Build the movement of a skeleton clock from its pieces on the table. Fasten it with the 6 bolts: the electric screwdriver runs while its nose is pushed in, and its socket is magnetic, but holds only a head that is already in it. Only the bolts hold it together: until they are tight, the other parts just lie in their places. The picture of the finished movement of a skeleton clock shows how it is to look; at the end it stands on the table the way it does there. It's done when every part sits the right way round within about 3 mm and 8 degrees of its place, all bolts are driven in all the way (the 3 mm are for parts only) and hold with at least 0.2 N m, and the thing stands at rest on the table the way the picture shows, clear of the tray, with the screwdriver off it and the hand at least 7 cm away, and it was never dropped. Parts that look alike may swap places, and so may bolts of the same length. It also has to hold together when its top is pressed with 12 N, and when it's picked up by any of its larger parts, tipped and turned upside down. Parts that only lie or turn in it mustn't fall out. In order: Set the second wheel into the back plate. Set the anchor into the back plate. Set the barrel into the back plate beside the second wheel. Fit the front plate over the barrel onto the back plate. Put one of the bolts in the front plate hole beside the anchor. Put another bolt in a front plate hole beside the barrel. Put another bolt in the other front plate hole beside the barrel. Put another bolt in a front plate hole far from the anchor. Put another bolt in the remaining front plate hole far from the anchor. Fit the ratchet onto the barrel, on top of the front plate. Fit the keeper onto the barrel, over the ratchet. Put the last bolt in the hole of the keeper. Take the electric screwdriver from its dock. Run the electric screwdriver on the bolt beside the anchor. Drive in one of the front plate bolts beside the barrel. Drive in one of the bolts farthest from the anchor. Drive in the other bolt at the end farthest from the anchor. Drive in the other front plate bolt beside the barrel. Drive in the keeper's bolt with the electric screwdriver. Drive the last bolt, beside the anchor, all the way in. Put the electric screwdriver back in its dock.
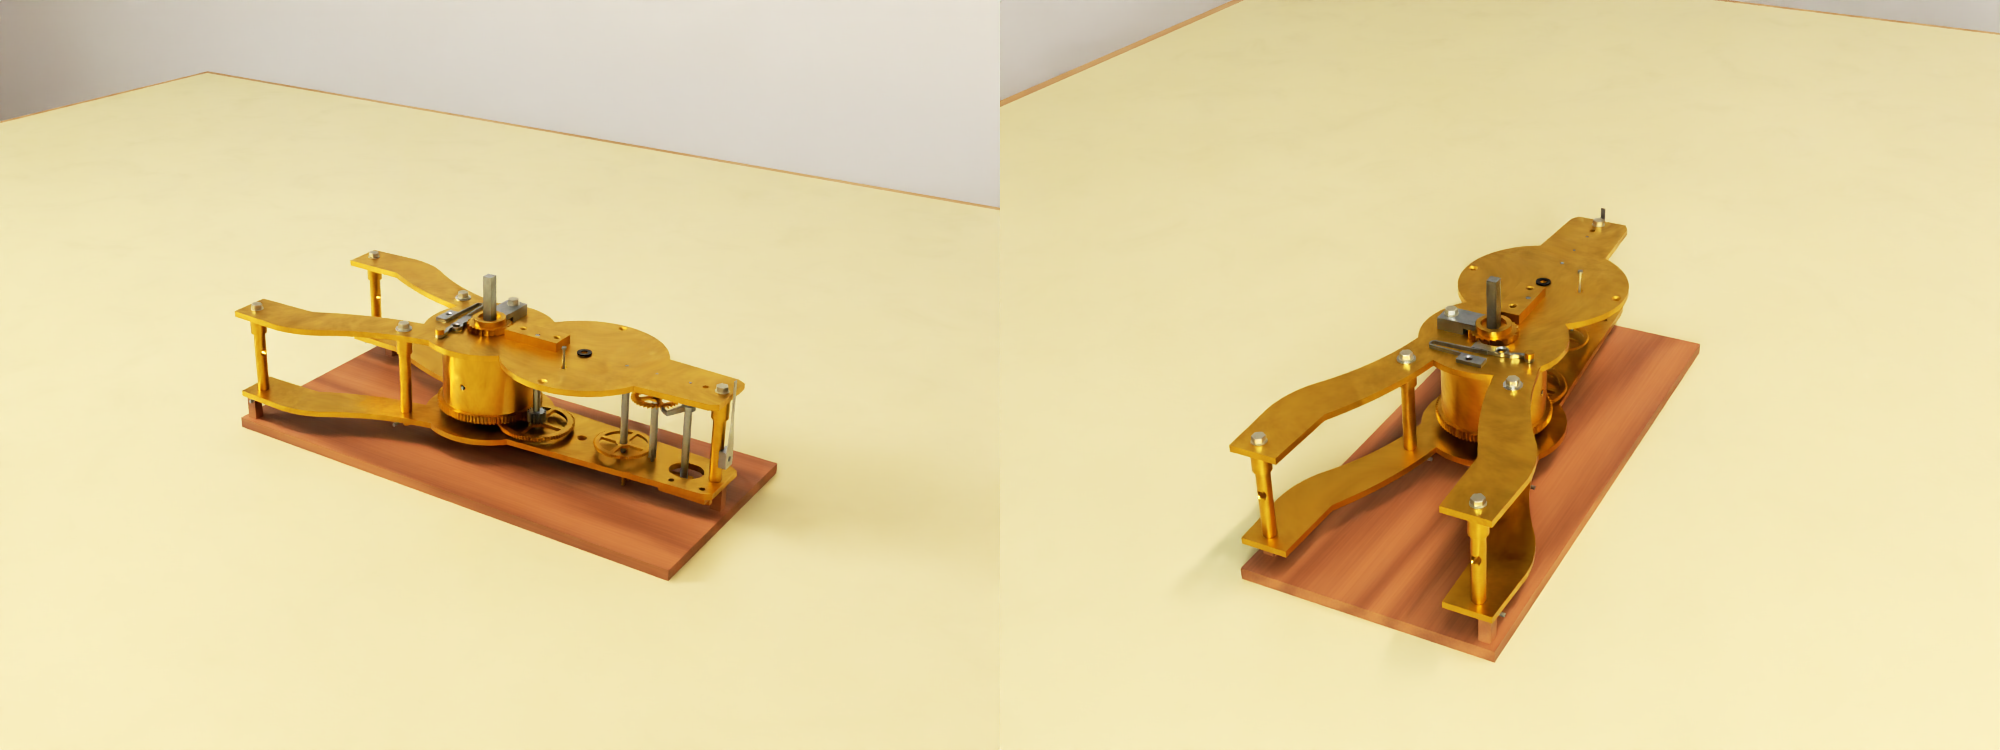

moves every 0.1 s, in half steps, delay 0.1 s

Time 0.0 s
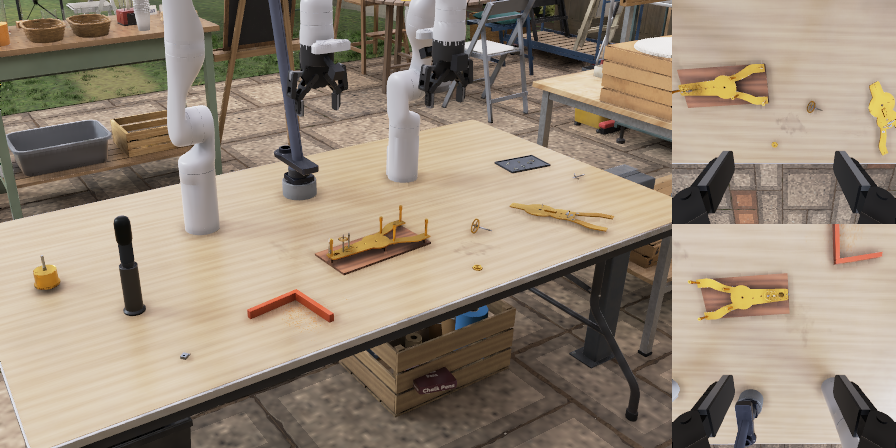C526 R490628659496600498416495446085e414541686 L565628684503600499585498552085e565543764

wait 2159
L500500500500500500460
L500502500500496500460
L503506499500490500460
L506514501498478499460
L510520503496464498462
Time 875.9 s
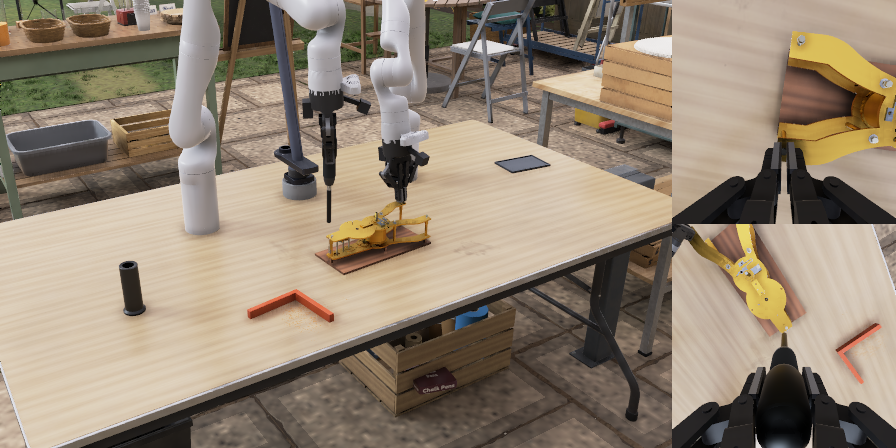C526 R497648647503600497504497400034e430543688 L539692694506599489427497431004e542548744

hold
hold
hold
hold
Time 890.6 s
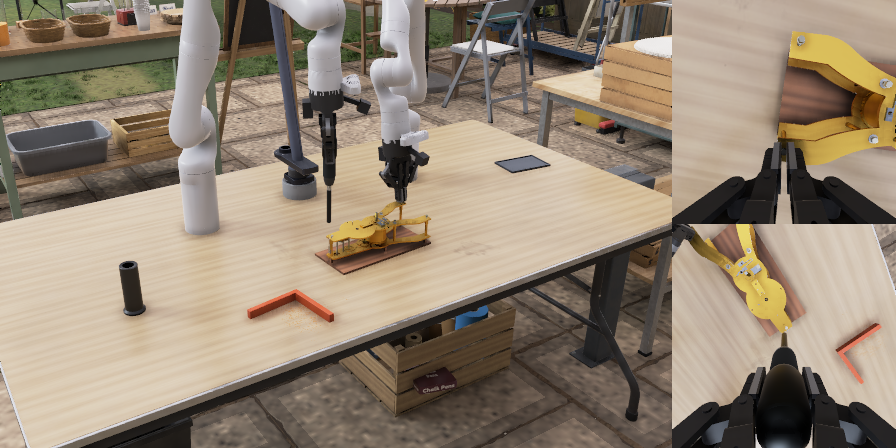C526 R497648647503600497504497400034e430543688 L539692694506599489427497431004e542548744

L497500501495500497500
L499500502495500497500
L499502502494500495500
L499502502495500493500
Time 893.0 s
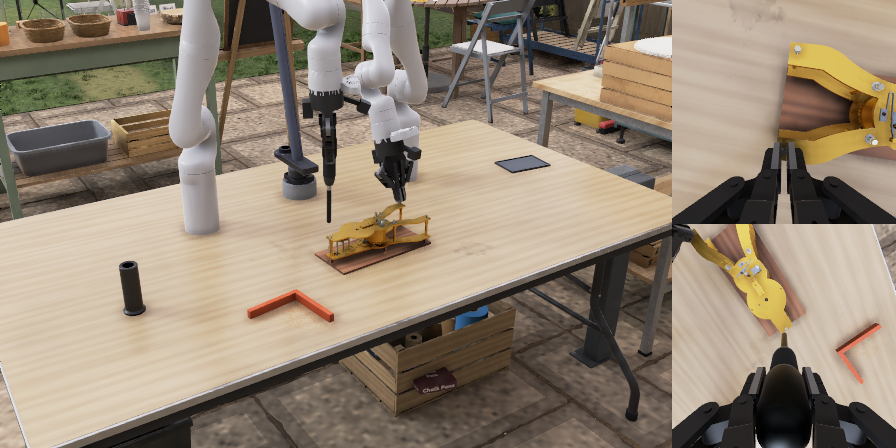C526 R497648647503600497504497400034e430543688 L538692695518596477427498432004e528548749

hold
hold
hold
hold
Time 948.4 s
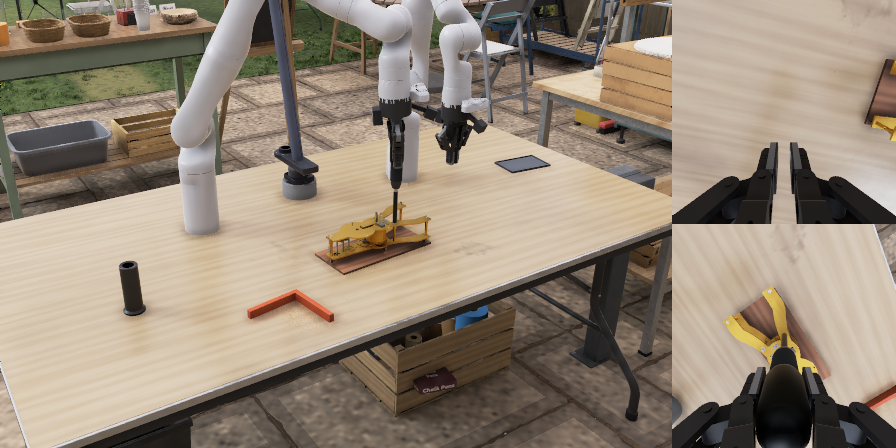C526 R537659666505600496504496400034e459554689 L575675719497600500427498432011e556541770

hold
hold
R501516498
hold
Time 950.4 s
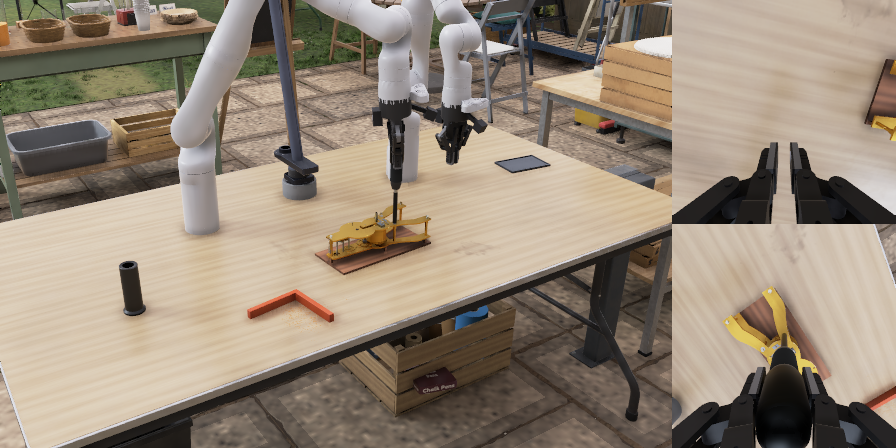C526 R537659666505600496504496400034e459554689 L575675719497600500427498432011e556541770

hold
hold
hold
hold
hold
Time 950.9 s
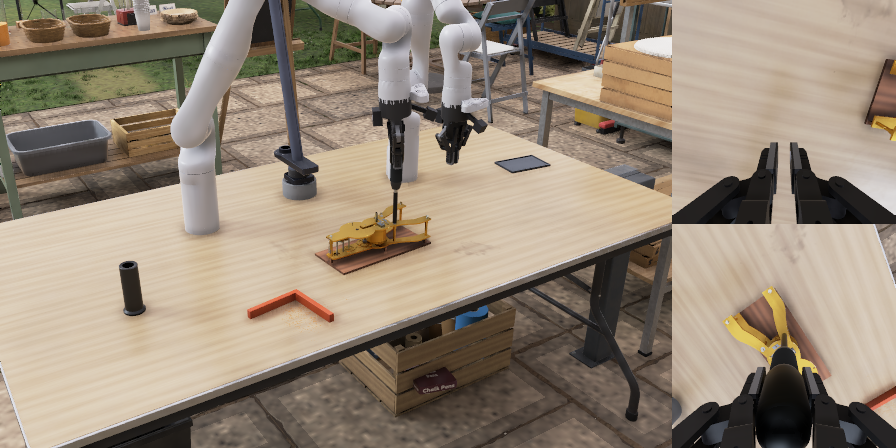C526 R537659666505600496504496400034e459554689 L575675719497600500427498432011e556541770

hold
hold
Re513504532
hold
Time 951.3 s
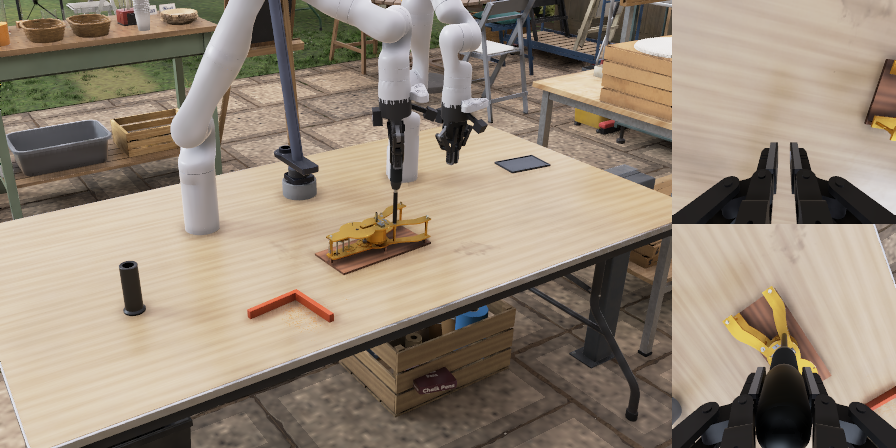C526 R537659666505600497504496400034e459554689 L575675719497600500427498432011e556541770

hold
hold
hold
hold
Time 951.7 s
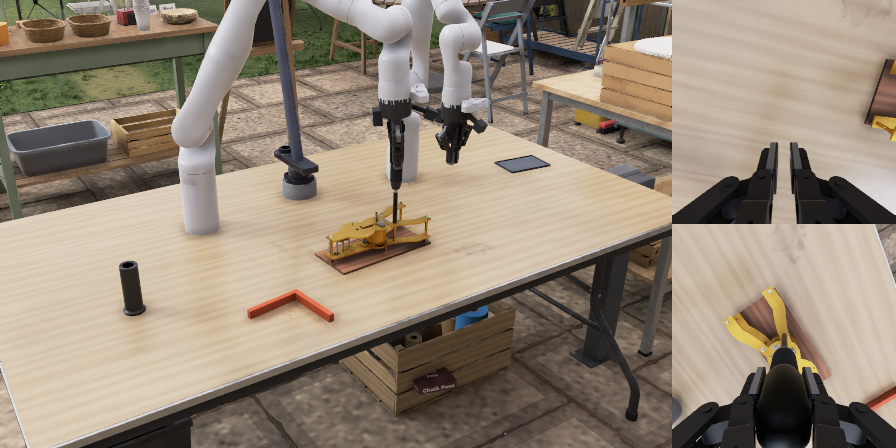C526 R537659666505600496504496400034e460554693 L575675719497600500427498432011e556541770

hold
hold
hold
hold
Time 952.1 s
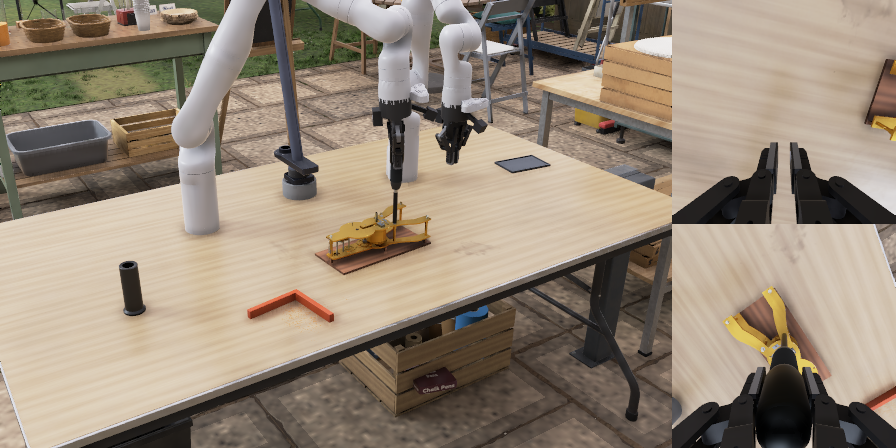C526 R537659666505600497504496400034e460554693 L575675719497600500427498432011e556541770

hold
hold
hold
hold
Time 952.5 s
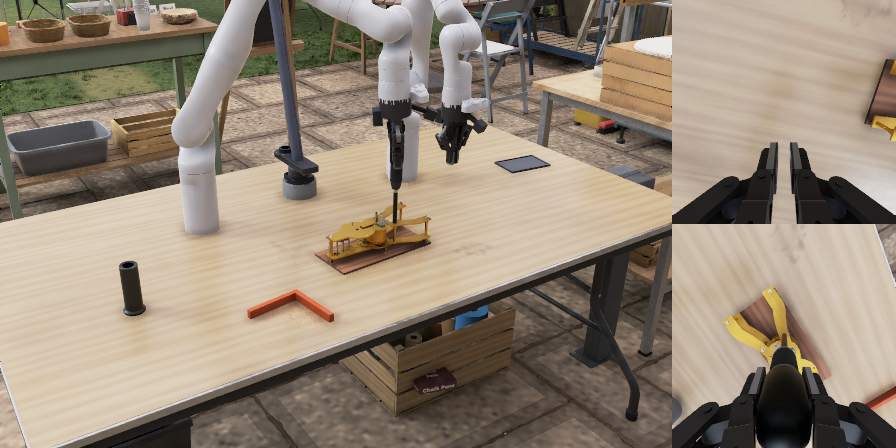C526 R537659666505600497504496400034e460554693 L575675719497600500427498432011e556541770

hold
hold
hold
hold
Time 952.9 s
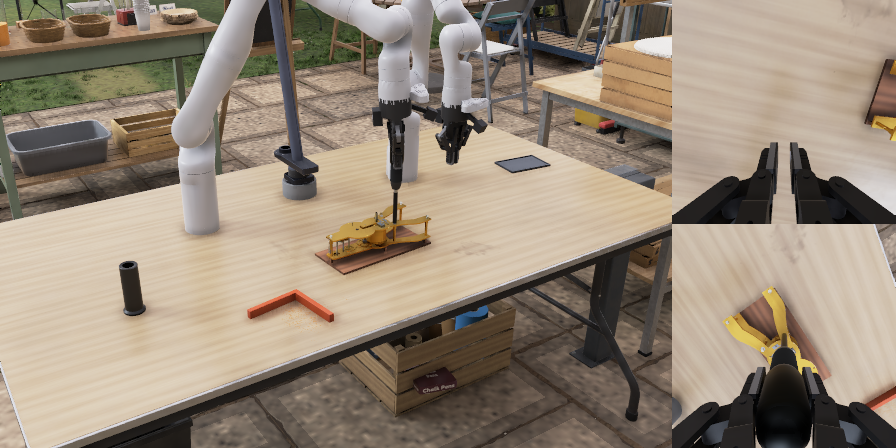C526 R537659666505600497504496400034e460554693 L575675719497600500427498432011e556541770

hold
hold
hold
hold
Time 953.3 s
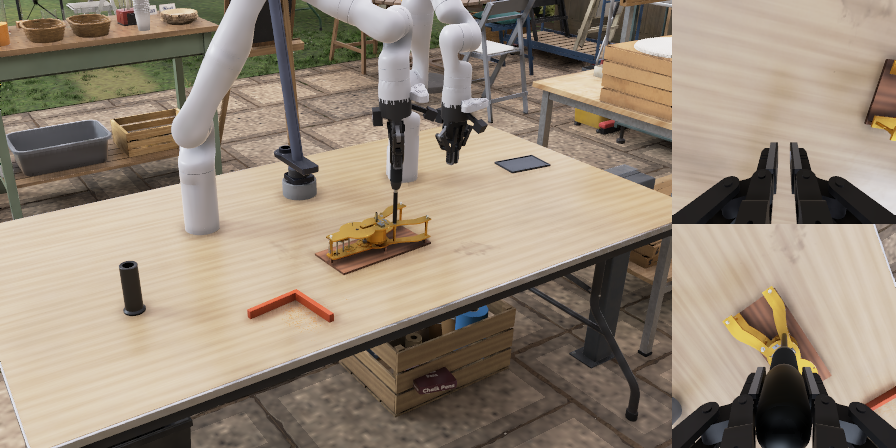C526 R537659666505600497504496400034e460554693 L575675719497600500427498432011e556541770

hold
hold
hold
hold
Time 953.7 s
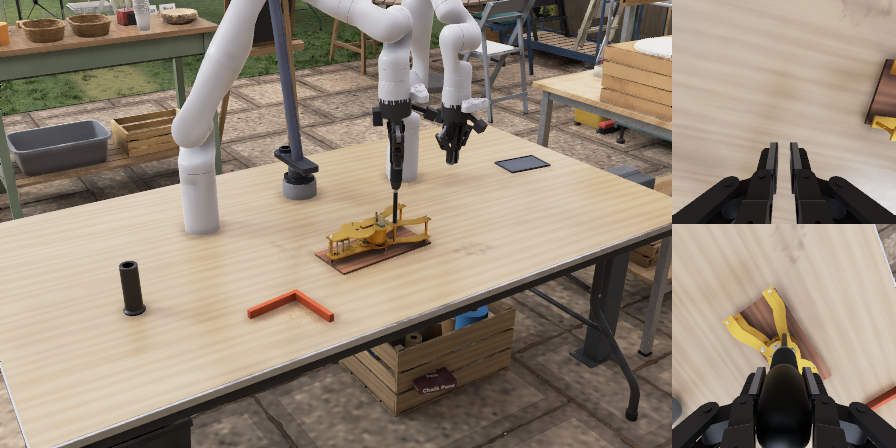C526 R537659666505600497504496400034e460554693 L575675719497600500427498432011e556541770

hold
hold
hold
hold
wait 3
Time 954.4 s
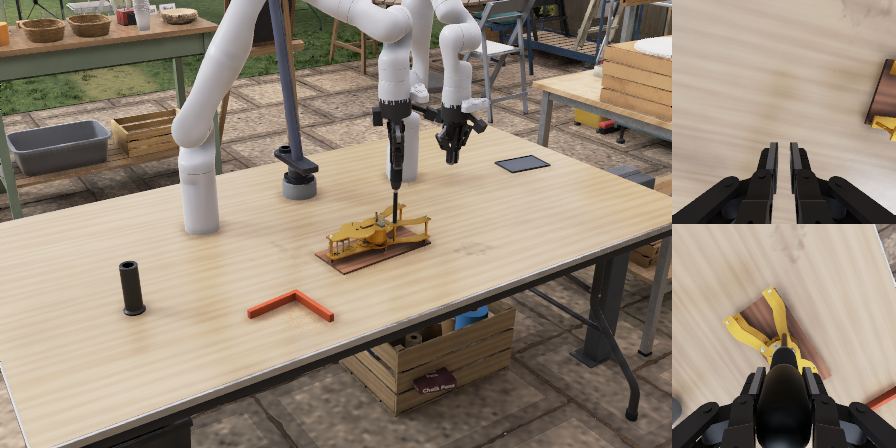C526 R537659666505600497504496400034e460554693 L575675719497600500427498432011e556541770

hold
hold
hold
hold
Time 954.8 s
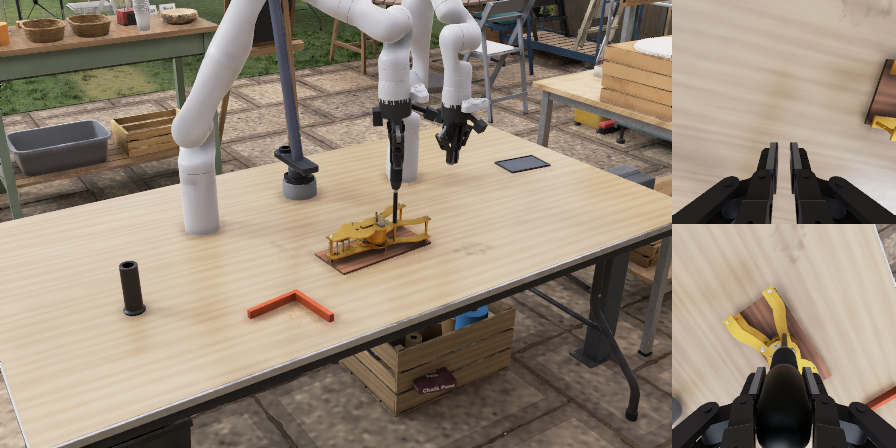C526 R537659666505600497504496400034e460554693 L575675719497600500427498432011e556541770

hold
hold
hold
hold
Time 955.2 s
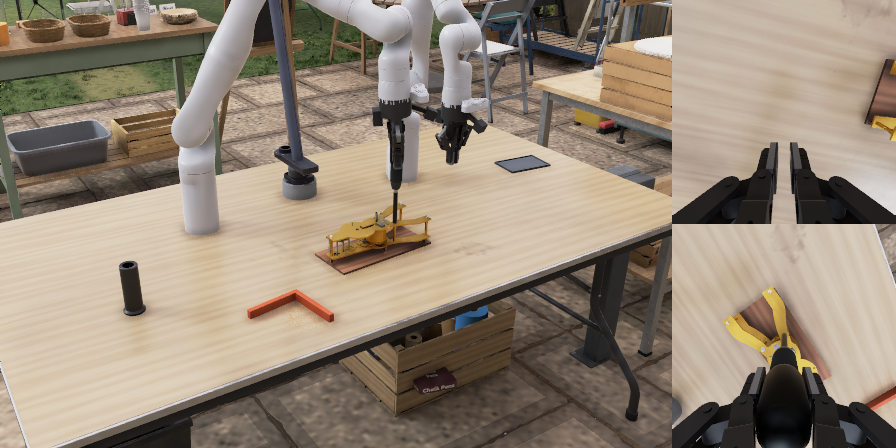C526 R537659666505600496504496400034e460554693 L575675719497600500427498432011e556541770

hold
hold
hold
hold
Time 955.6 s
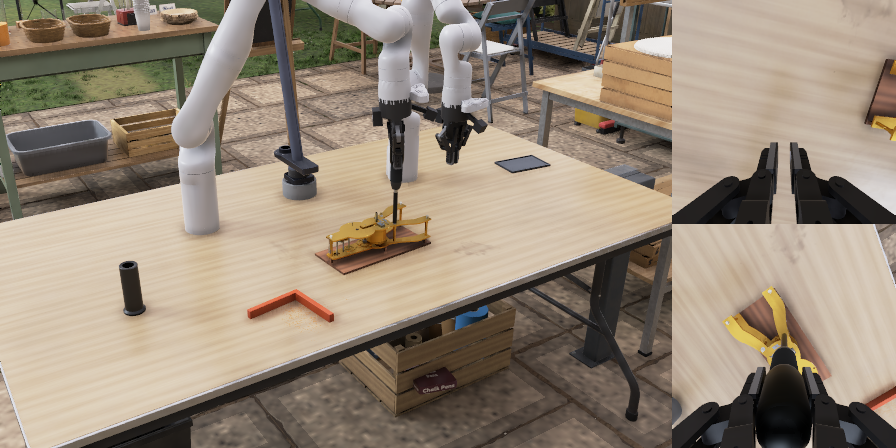C526 R537659666505600497504496400034e460554693 L575675719497600500427498432011e556541770

hold
hold
hold
hold
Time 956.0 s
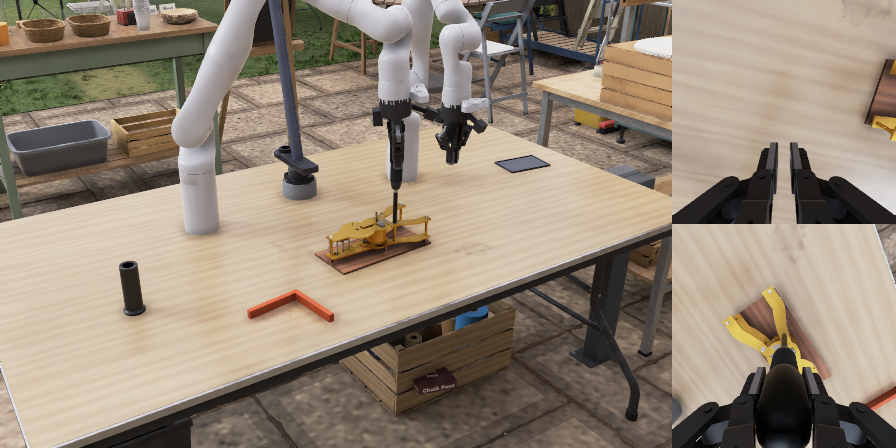C526 R537659666505600497504496400034e460554693 L575675719497600500427498432011e556541770

R499510497
R499506497
R500500500
R500490500
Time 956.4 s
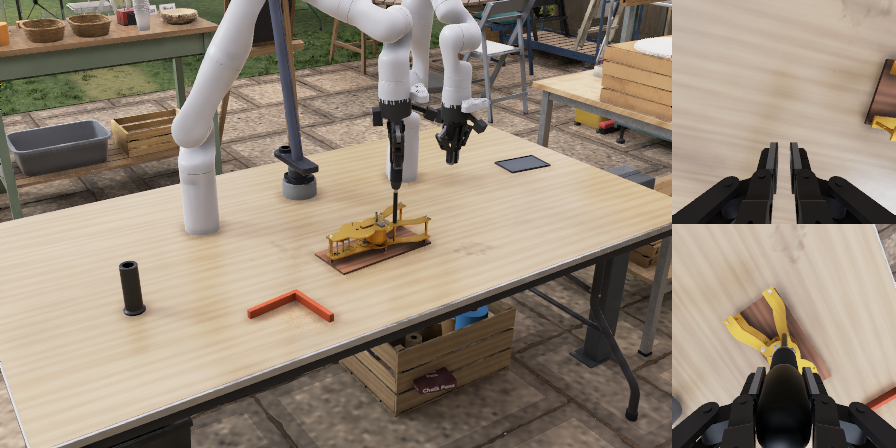C526 R537659666505600497504497400034e460554693 L575675719497600500427498432011e556541770

R498476499
R504462500
R518450505
R535462516
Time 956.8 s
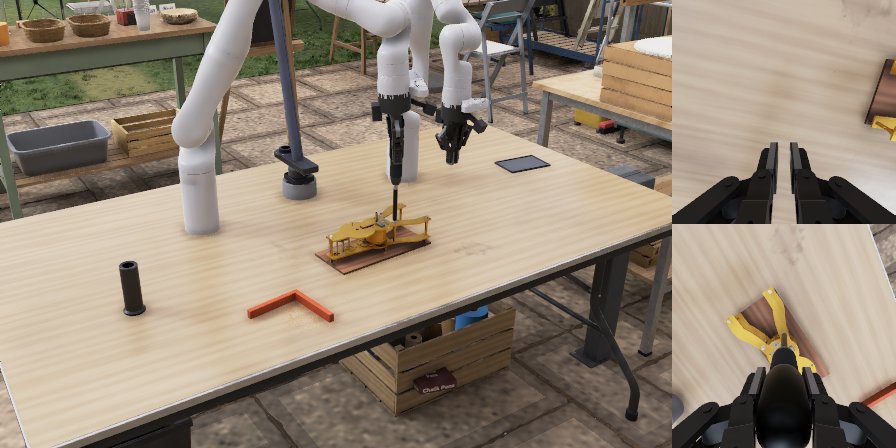C526 R538653666506600496504496400034e459554693 L575675719497600500427498432011e556541770

R552474521
R564482524
R568492526
R559498522
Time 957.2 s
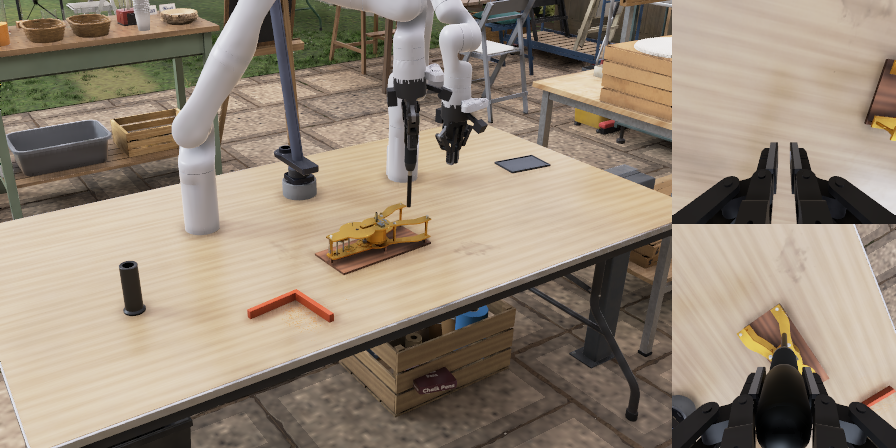C526 R547648669505600496504496400034e466558694 L575675719497600500427498432011e556541770

R543498513
R524498506
R510498503
hold
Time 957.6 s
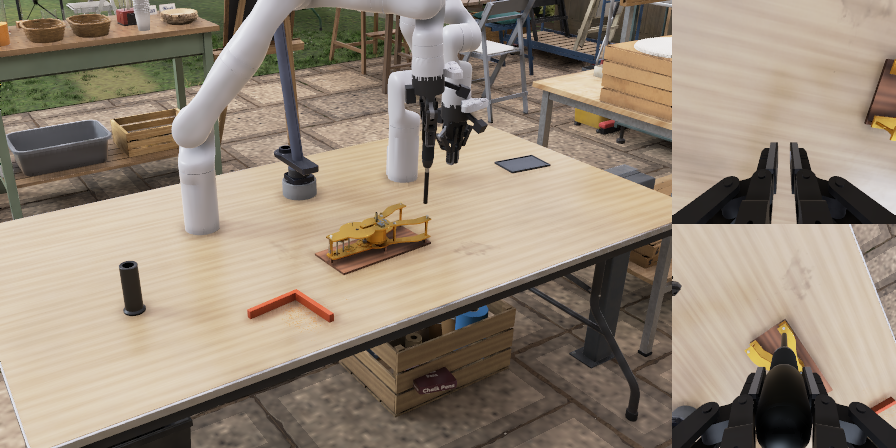C526 R557648673505600496504496400034e474563694 L575675719497600500427498432011e556541770

hold
hold
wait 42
R500500500
R502508501
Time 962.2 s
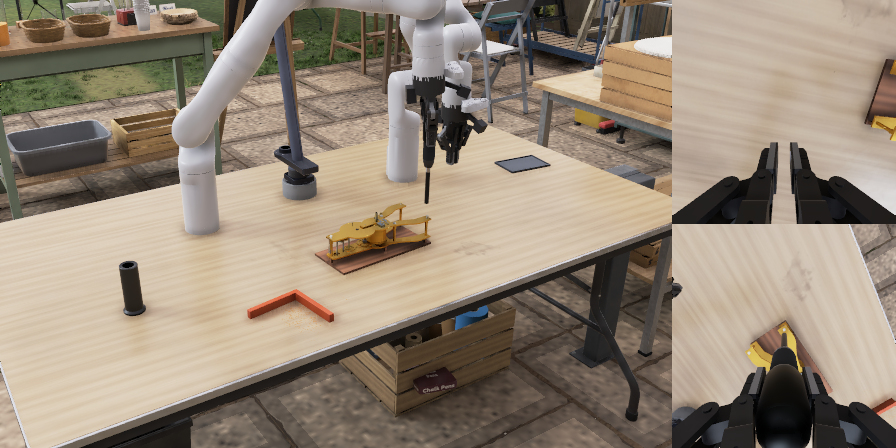C526 R557648673505600496504496400034e474563694 L575675719497600500427498432011e556541770

R504516502
R504526502
R505528503
R504526500
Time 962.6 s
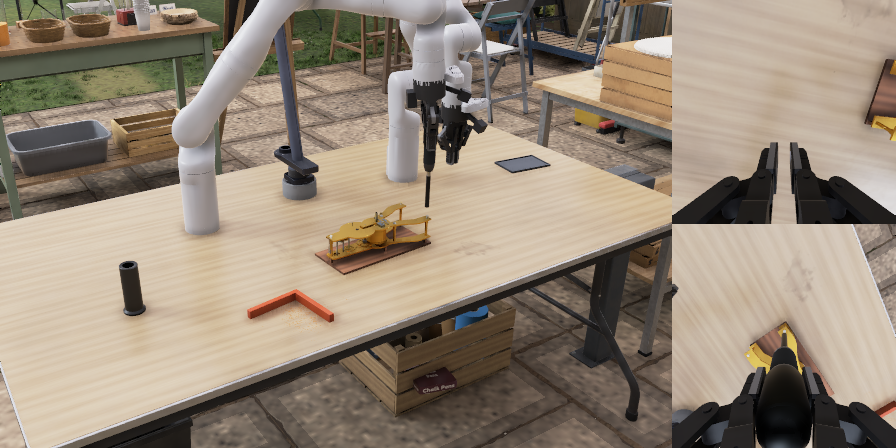C526 R558652673505600496504496400034e475564694 L575675719497600500427498432011e556541770

R504516500
R503506499
R503500499
R501500498
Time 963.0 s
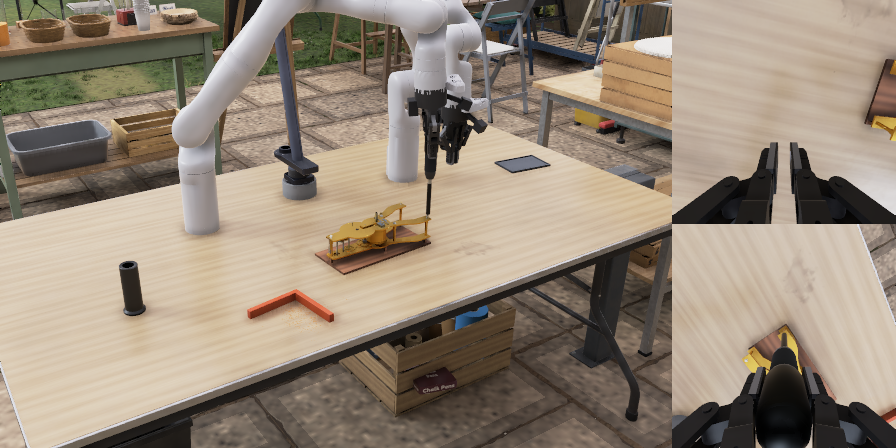C526 R558656673505600496504496400034e476565694 L575675719497600500427498432011e556541770

hold
hold
hold
hold
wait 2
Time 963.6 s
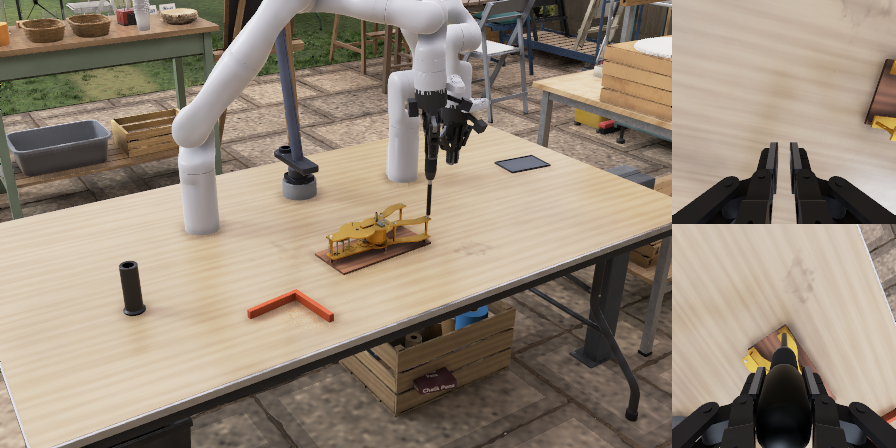C526 R558656673505600496504496400034e476565694 L575675719497600500427498432011e556541770

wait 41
R500500500
R500506500
R500508500
R500510500
R500512500
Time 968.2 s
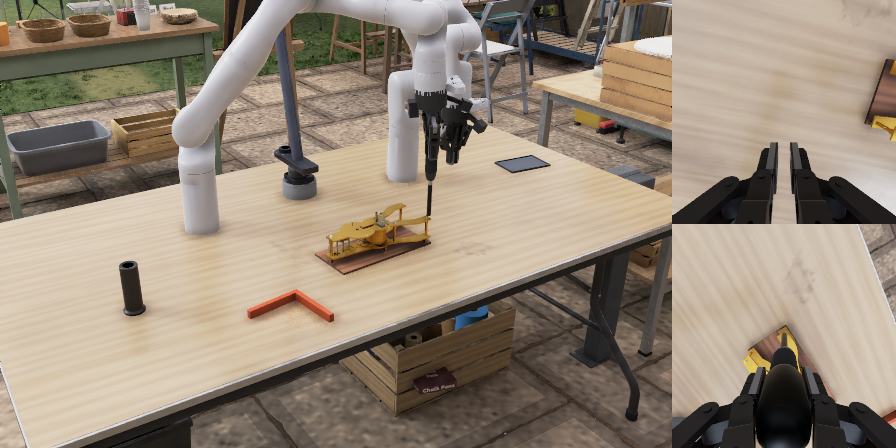C526 R559656673506600496504496400034e476565694 L575675719497600500427498432011e556541770

R499512502
R499514502
R499514502
R498516504
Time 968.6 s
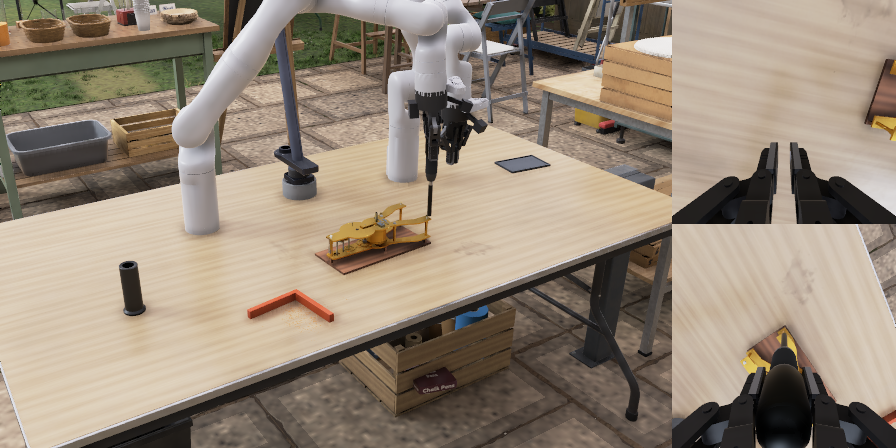C526 R559657673506600496504495400034e476565695 L575675719497600500427498432011e556541770

hold
R501516507
R499510506
R498508504
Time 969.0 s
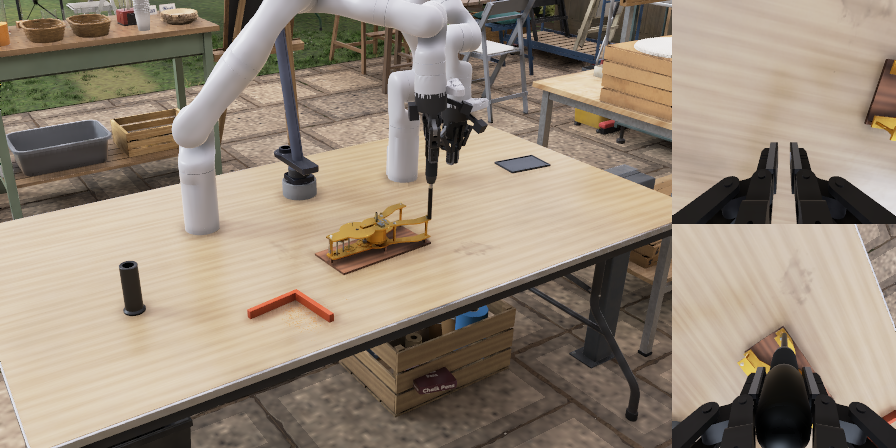C526 R559659673506600495504495400034e476565695 L575675719497600500427498432011e556541770

R499512502
R496514503
R496516503
R494514503
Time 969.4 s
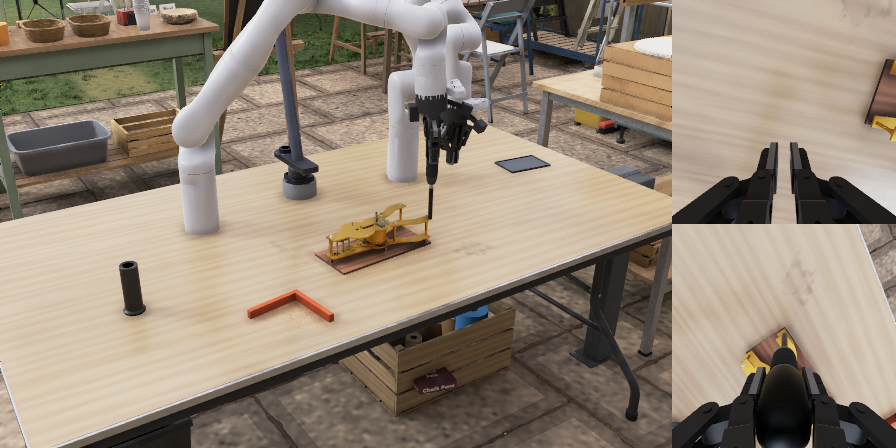C526 R559659673507600495504495400034e476565695 L575675719497600500427498432011e556541770

hold
R495516502
R495516504
hold
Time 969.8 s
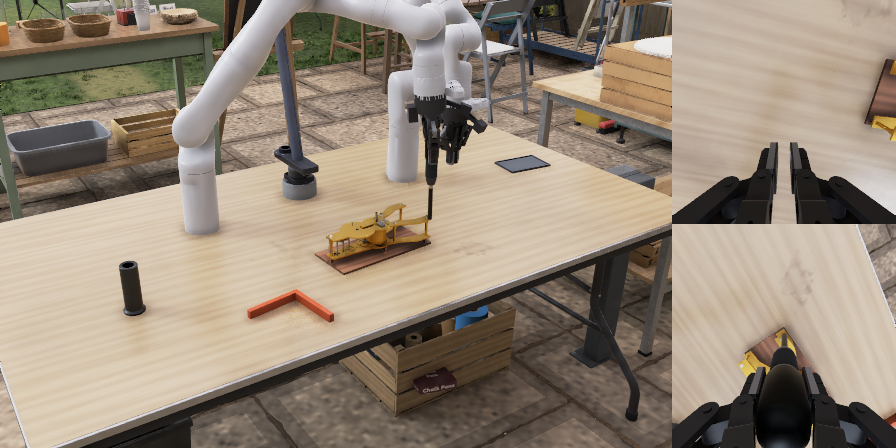C526 R559659673507600495504495400034e476565695 L575675719497600500427498432011e556541770

R494516503
R495518504
hold
R498518504
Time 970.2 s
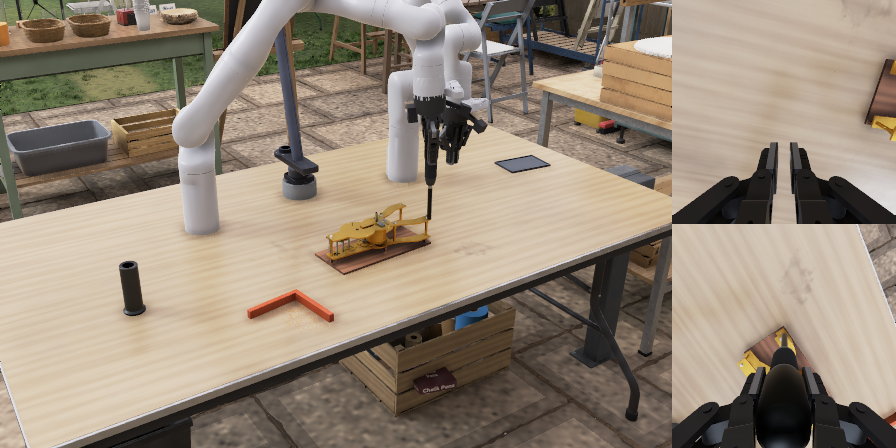C526 R558659673507600495504494400034e475565695 L575675719497600500427498432011e556541770

hold
hold
hold
R497520505
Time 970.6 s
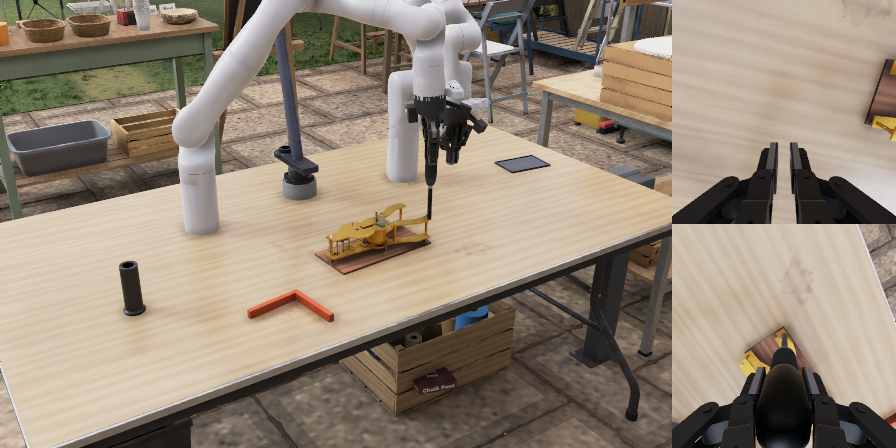C526 R558659673507600495504494400034e476565695 L575675719497600500427498432011e556541770

hold
R497520505
hold
hold
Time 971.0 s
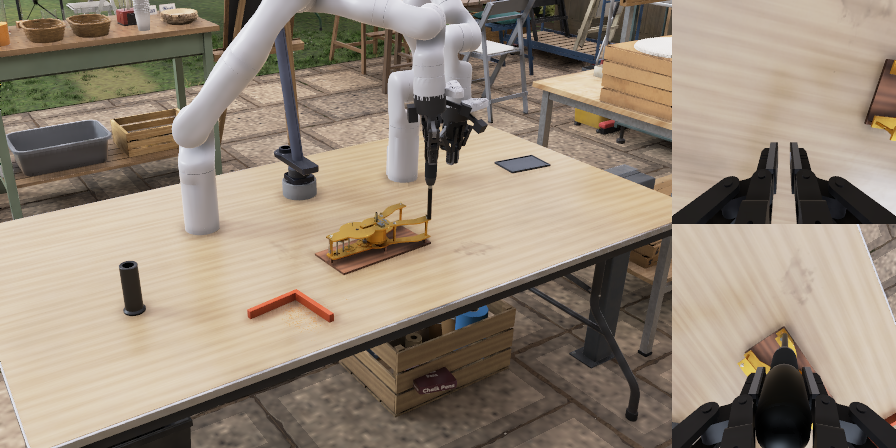C526 R558659673506600495504495400034e476565695 L575675719497600500427498432011e556541770

R498518504
hold
hold
hold
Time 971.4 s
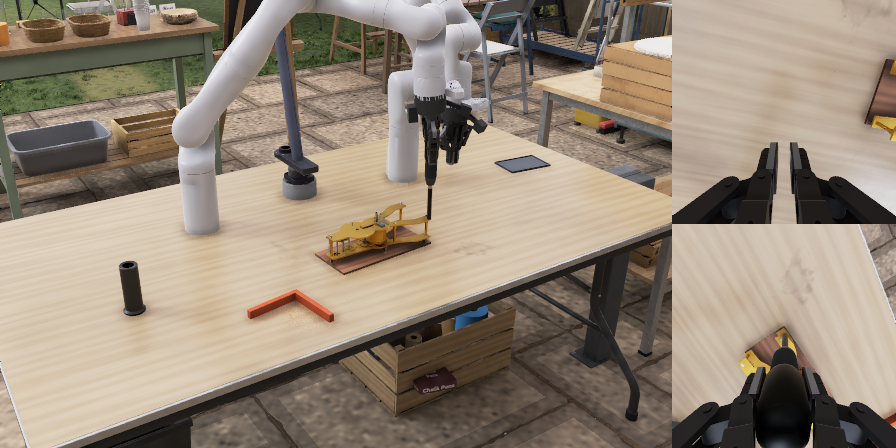C526 R558659673506600495504495400034e476565695 L575675719497600500427498432011e556541770

hold
hold
hold
hold
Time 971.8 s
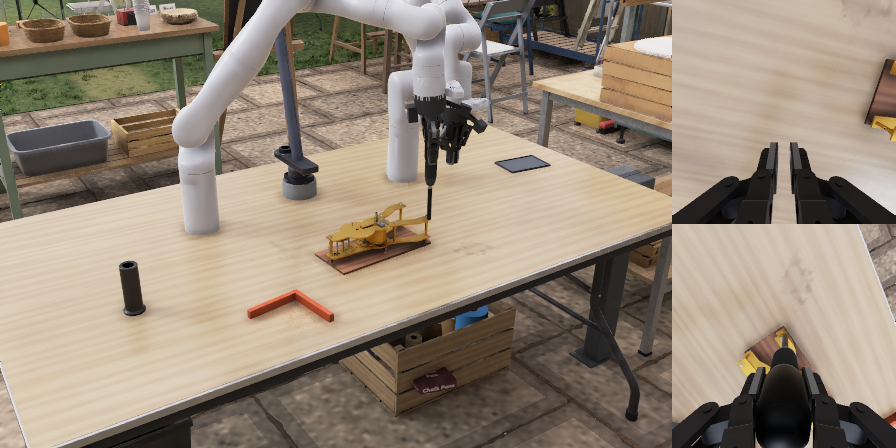C526 R558659673506600495504495400034e476565695 L575675719497600500427498432011e556541770

hold
hold
hold
R496520503
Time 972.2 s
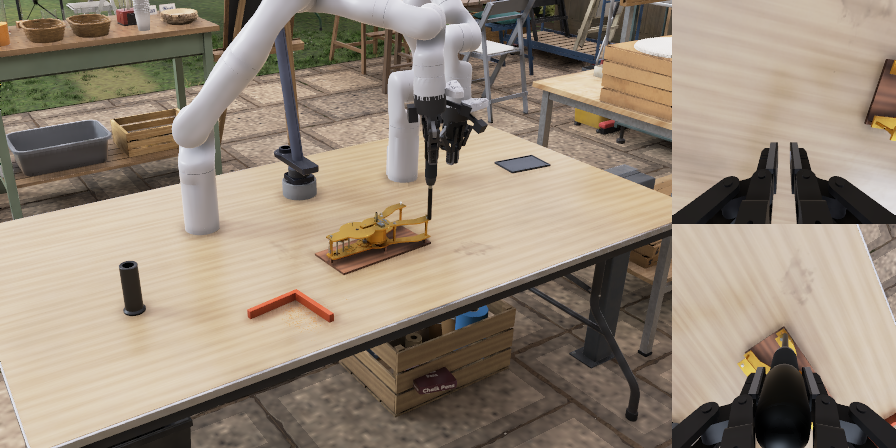C526 R558659673506600495504495400034e476565695 L575675719497600500427498432011e556541770

hold
hold
hold
hold
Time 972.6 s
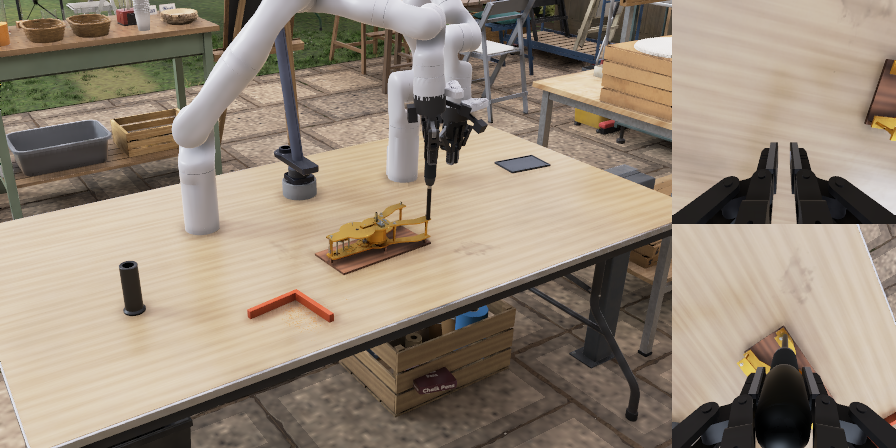C526 R558659672506600495504494400034e476565695 L575675719497600500427498432011e556541770

hold
hold
hold
R499518506
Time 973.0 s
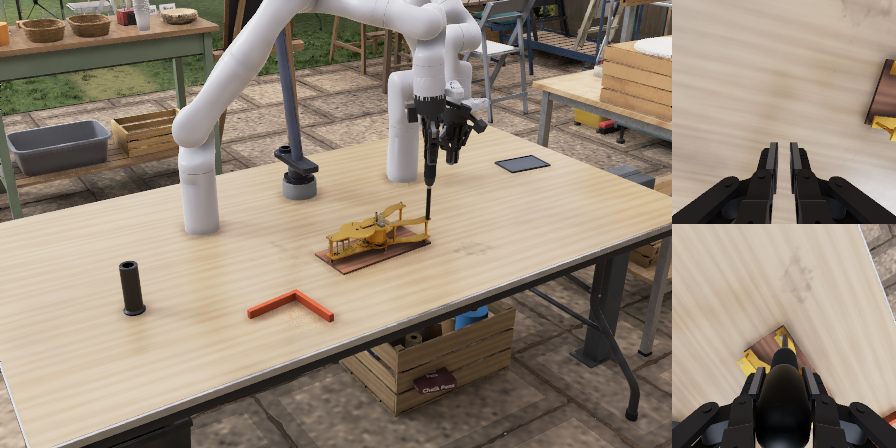C526 R558659672506600495503494400034e476565695 L575675719497600500427498432011e556541770

hold
hold
hold
hold
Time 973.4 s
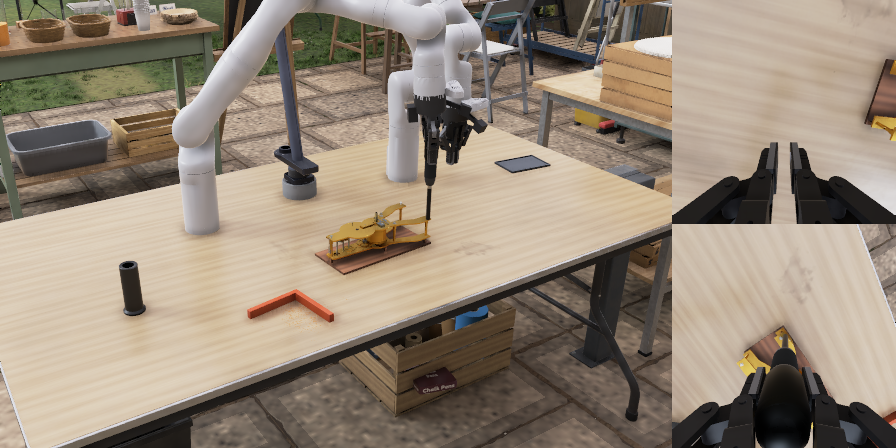C526 R558659673506600494504494400034e476565695 L575675719497600500427498432011e556541770

R498520504
hold
hold
hold
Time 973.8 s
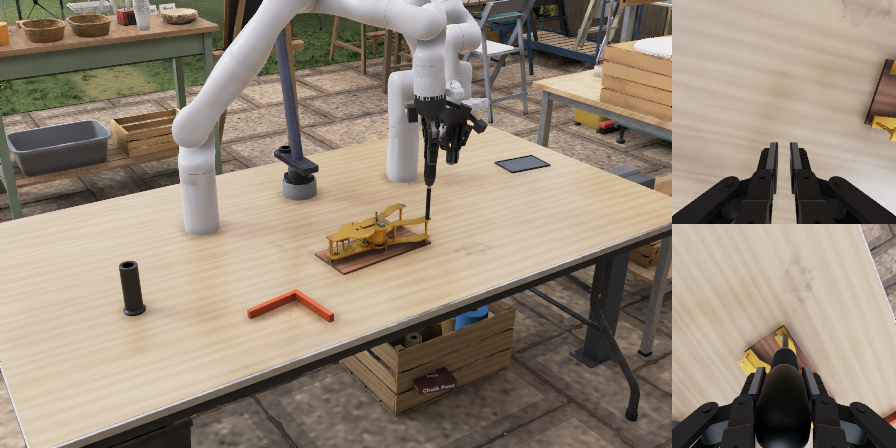C526 R558659673505600495504495400034e476565695 L575675719497600500427498432011e556541770

hold
hold
Re505504512
hold
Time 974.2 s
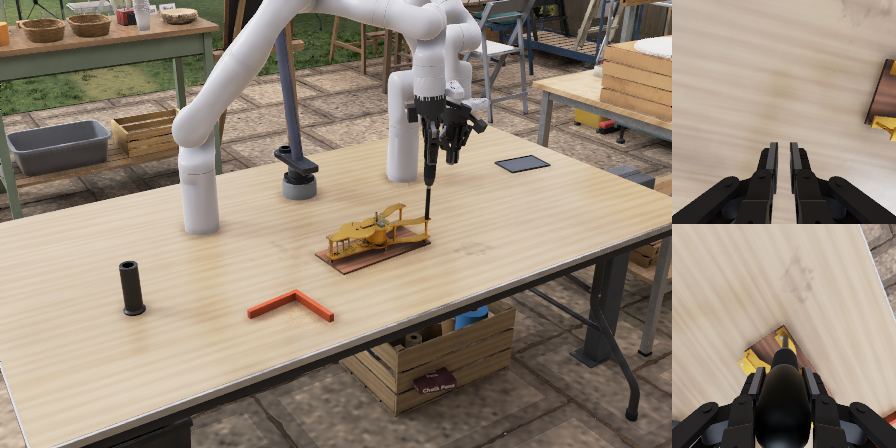C526 R558659672506600495504495400034e476565696 L575675719497600500427498432011e556541770

hold
hold
R501518503
hold
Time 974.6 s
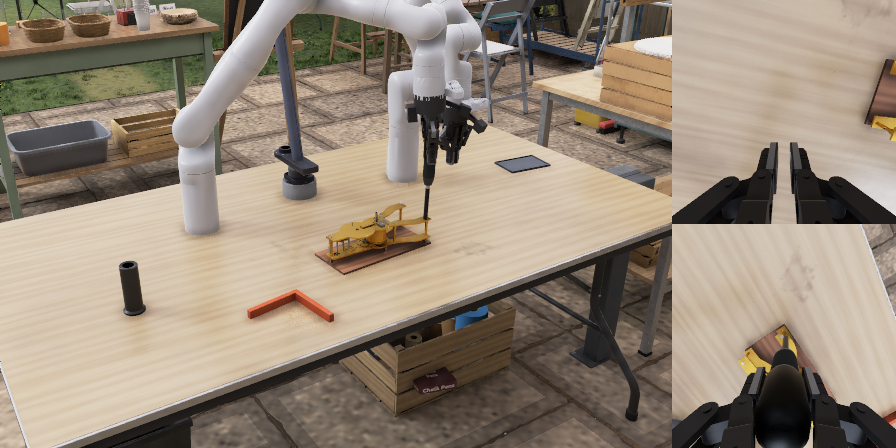C526 R558659673505600495504495400034e477566697 L575675719497600500427498432011e556541770

R501518503
hold
R500516496
hold
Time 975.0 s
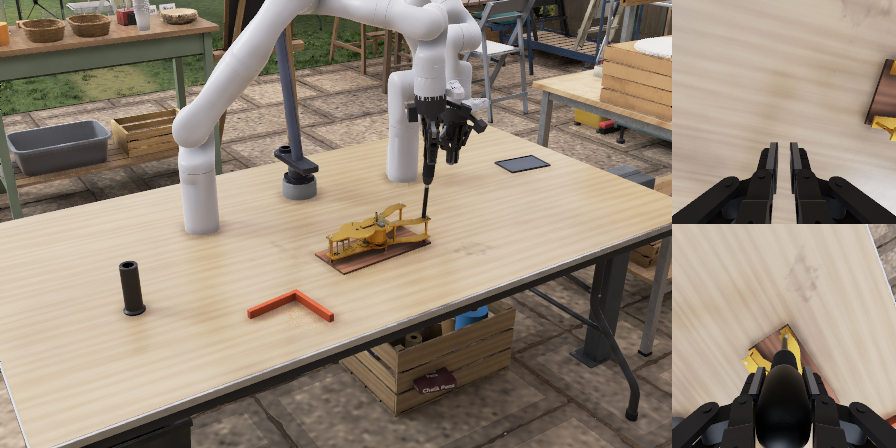C526 R558659674505600498504497400034e477566696 L575675719497600500427498432011e556541770

hold
R495518493
hold
hold
